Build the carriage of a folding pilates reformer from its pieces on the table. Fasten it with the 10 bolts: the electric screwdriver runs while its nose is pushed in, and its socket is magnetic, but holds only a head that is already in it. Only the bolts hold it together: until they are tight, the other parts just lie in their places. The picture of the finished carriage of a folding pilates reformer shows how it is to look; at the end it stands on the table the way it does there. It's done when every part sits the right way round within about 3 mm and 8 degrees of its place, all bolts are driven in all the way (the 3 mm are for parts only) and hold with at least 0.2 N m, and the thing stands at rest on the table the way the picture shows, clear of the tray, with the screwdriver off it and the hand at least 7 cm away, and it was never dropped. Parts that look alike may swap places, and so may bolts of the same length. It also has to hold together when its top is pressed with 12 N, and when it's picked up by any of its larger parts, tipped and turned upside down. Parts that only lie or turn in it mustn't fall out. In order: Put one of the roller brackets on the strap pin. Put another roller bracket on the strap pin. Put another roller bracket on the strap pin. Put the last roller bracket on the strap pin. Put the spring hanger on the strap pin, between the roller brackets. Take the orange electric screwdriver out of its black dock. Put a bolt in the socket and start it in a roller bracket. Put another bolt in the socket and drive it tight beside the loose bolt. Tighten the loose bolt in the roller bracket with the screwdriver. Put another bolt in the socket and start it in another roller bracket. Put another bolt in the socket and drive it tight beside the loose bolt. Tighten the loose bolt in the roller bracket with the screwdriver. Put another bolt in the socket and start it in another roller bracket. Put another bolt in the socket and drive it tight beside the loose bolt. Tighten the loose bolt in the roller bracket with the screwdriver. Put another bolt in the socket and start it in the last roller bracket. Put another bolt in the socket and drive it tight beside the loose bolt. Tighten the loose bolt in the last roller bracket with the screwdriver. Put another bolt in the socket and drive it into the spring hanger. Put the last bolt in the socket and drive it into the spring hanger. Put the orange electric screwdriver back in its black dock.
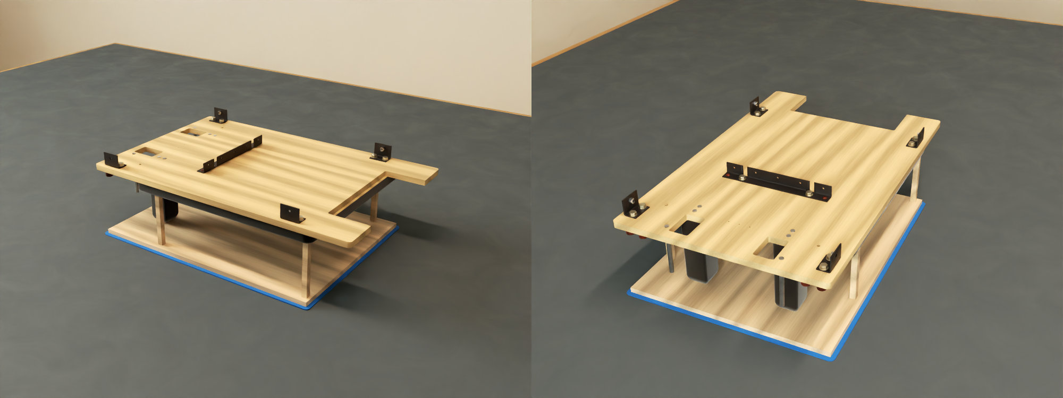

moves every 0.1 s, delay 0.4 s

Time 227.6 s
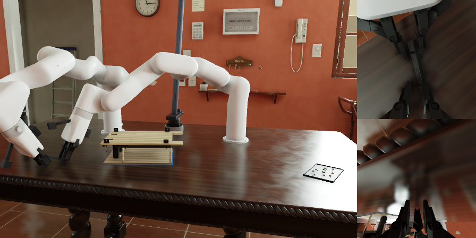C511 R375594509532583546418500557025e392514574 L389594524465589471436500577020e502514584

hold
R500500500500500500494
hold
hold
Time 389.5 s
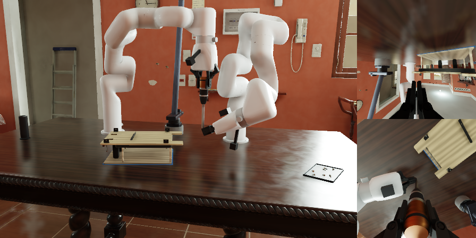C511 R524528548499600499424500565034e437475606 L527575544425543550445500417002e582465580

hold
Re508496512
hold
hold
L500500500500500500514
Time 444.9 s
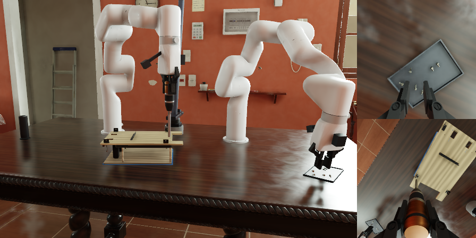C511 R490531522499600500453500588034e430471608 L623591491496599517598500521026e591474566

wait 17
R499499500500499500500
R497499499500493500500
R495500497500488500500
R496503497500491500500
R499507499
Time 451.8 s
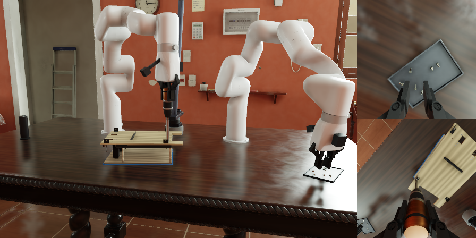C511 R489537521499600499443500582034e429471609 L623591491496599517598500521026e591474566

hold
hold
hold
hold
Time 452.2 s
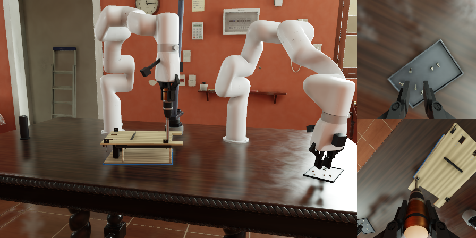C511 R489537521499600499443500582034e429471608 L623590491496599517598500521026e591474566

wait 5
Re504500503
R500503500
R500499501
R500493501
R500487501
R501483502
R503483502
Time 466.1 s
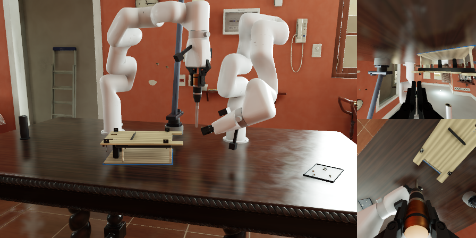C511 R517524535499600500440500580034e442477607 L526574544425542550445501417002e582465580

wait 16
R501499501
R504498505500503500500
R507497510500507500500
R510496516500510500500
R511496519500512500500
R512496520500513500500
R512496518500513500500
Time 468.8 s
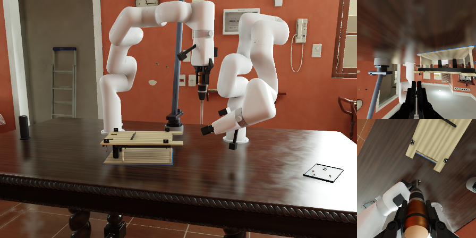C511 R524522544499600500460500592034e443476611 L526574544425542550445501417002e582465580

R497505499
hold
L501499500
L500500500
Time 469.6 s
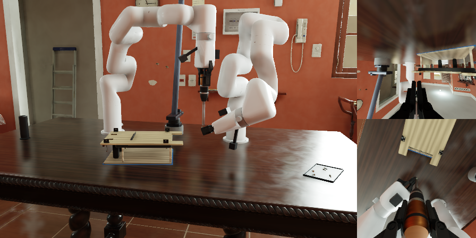C511 R525525548499600500469500595034e442474613 L527574544425542550445500417002e582465580

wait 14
R499501500
R497503500
hold
R498500499 L501499500
hold
hold
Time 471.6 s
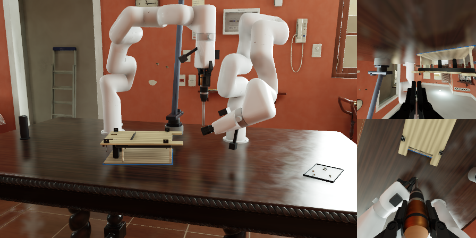C511 R524526548499600500469500595034e442474613 L526574544425542550445501417002e582465580

hold
hold
R500500500
hold
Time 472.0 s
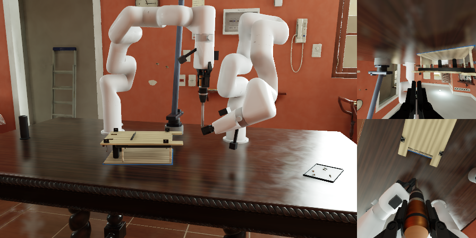C511 R524526548499600500469500595034e442473613 L527574544425542550445501417002e582465580

R500501500
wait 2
R500500500
hold
R500501500
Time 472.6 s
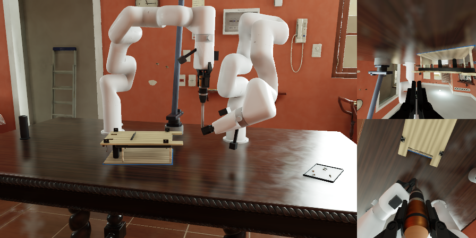C511 R524526548499600500469500595034e442473613 L527574544425542550445501417002e582465580

hold
R500500500
hold
hold
hold
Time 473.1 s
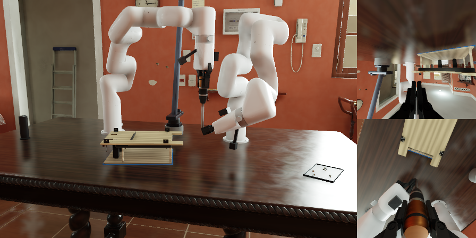C511 R524527547499600500469500595034e442473613 L527574544425542550445501417002e582465580

hold
hold
hold
R500500500
hold
hold
hold
L499500500500500500514
hold
L500500500500500500508
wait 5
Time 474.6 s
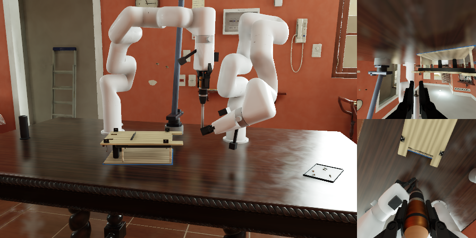C511 R524528548499600500469500595034e442473613 L526574544425542550445501417016e582465580

hold
hold
hold
hold
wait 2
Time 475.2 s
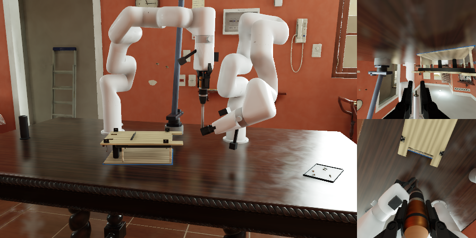C511 R524527547499600500469500595034e441473613 L527574544425542550445501417014e582465580

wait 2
R499497500 L502499499
R498489500 L509495495
R495483498 L516492490499500500512
R486484496 L521492487497500499500
R475493493 L524495488495501497500
R465498488500501500500 L532500486491502494500
R459499486 L539505484488503492500
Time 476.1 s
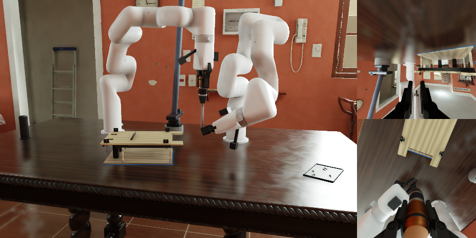C511 R523525548499600500469500595034e441473614 L529573543425543550445500417014e582464581

R452500485 L546507480484504490500
R448502485 L550508479483505488500
R448503485 L552508477482506487500
R448503485 L552509478483507487500
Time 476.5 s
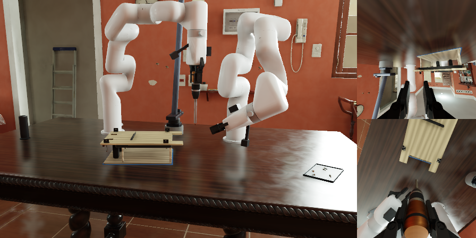C511 R512522544499600500469500595034e434468617 L540572537428552546443495418026e581463584

R446501484 L551509477483507486500
R446500483 L552509478483507486500
R446501482 L556509478483508485500
R449501483 L557507478484507485500
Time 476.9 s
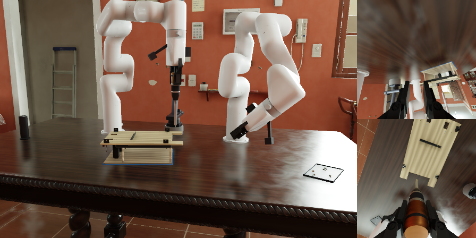C511 R491524538500600500469500595034e425464623 L561575528441572536436485425026e580462587

R448501483 L556506479484508485500
R445499482 L557505478484508484500
R448502484 L557505478485509483500
R455502486 L555505477486508484500
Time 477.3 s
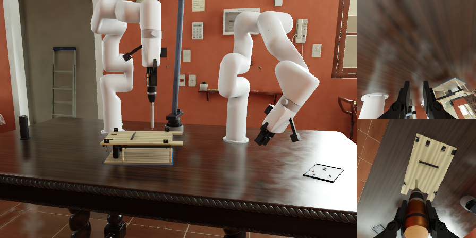C511 R468524532500600500469500595034e419462626 L583579518460589521425481436026e581462588

R463501488 L552505477487508484500e513503497
R469502489 L548505479488508484500
R478509492 L541505481489507486500
R484514495 L534509486491506488500
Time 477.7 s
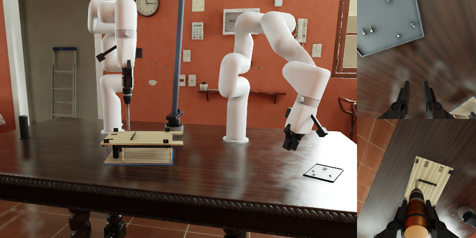C511 R447525525500600500469500595034e415461627 L607580508481598504415486450026e583463587

R493514498 L522517491494504492500
R499509499 L510522495497502496500
L503521499
R501501500 L500514499499500499500
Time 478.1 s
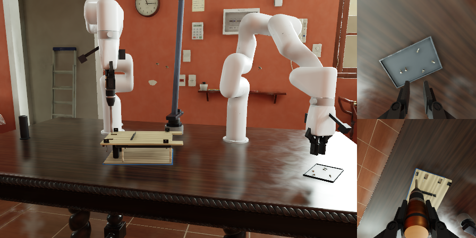C511 R434528521499600500469500595034e414462626 L626582500501599488408496461026e589465585

hold
L499502500
hold
hold
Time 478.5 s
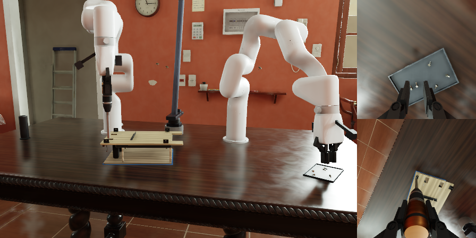C511 R434532521499600500469500595034e414462626 L631590498506599485407500463026e594467581

hold
hold
hold
hold
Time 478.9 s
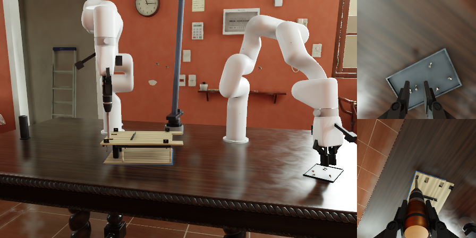C511 R434532521499600500469500595034e414462626 L631591498506599484407500463026e594467581

hold
hold
hold
hold
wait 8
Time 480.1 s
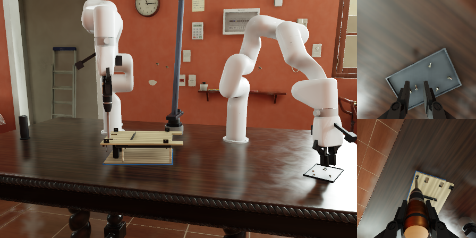C511 R434532521499600500469500595034e414462626 L630591498506599484407500463026e594467581

R499499500
R498500501
R498501501
R499503500
R499504500
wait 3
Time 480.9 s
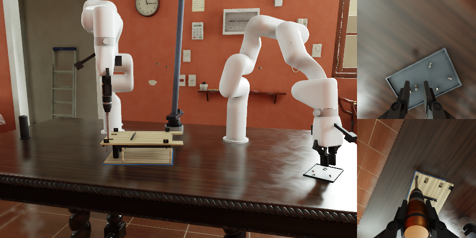C511 R433532521499600500469500595034e414462626 L630591498506599484407500463026e594467581

hold
hold
R501500500
hold
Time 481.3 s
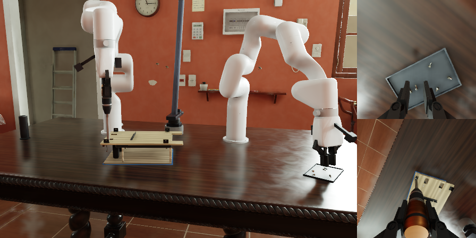C511 R433533521499600500469500595034e414462626 L630591498506599484407500463026e594467581

R501501500
R500501500
R500501500
R500501500
hold
R500501500
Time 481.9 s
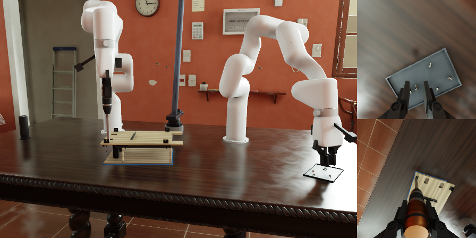C511 R433534521499600500469500595034e414462626 L630591498506599484407500463026e594467581

hold
R500501500
hold
R500501500
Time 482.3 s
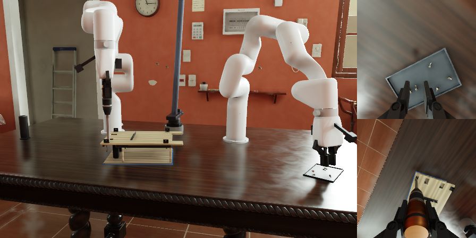C511 R433534521499600500469500595034e414462626 L630591498506599484407500463026e594467581

R500501500
hold
hold
hold
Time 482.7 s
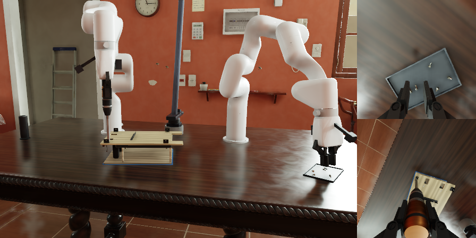C511 R433535521499600500469500595034e414462626 L630591498506599484407500463026e594467581

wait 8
R499501501
R498500501
hold
R498500499
hold
R500499498
hold
R502499499
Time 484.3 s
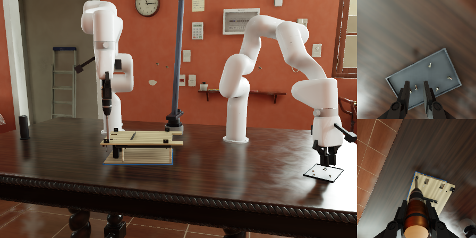C511 R433535521500600500469500595034e414462626 L630591498506599484407500463026e594467581

hold
R502500500
hold
R501500501
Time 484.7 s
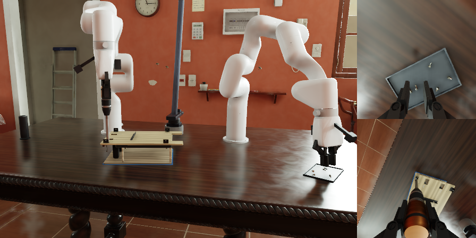C511 R433535521499600500469500595034e414462625 L630591498506599484407500463026e594467581

hold
R500500502
R499500501
hold
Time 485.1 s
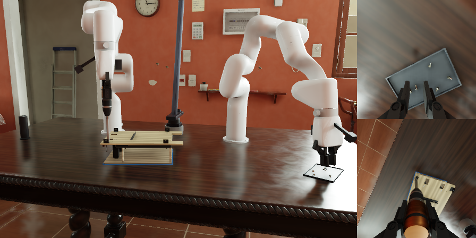C511 R433535521499600500469500595034e414462625 L630591498506599484407500463026e594467581

R499501499
hold
hold
R500500500
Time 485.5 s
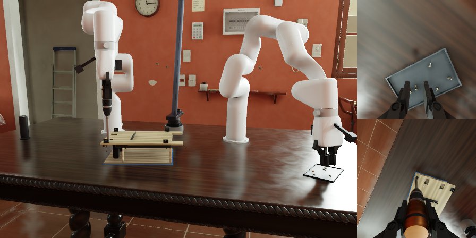C511 R433535521499600499469501595034e414462626 L630591498506599484407500463026e594467581

hold
hold
hold
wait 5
R500502500
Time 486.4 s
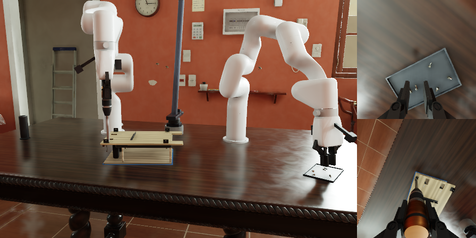C511 R433535521499600500469500595034e414462626 L630591498506599484407500463026e594467581

R500503500
R501505500
R501506500
hold
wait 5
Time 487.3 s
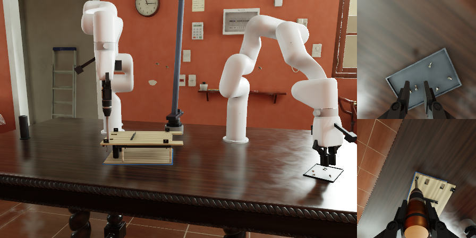C511 R433536521499600500469500595034e414462625 L630591498506599484407500463026e594467581

hold
hold
hold
R500503501
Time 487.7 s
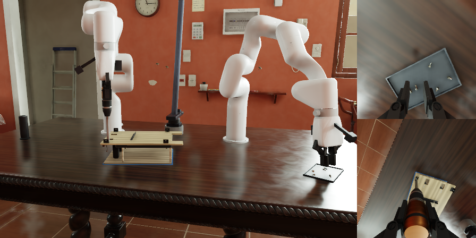C511 R433536521499600500469500595034e414462625 L630591498506599484407500463026e594467581

R500500501
R500496501
R500491500
R500485501
